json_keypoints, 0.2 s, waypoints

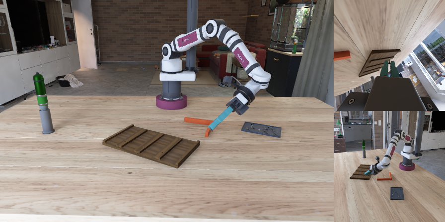R 484 147 87, 38 -72 -58, 87 6 50, 6. Camera 1231 17 410, -94 -3 -34, -3 100 0
{"arm": {"points": [437.3, 233.3, 156.8, 472.2, 146.5, 80.4, 494.8, 148.1, 93.4]}}

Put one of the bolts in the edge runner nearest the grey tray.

{"arm": {"points": [474.0, 202.3, 139.7, 511.2, 105.0, 79.0, 532.7, 111.4, 86.5]}}
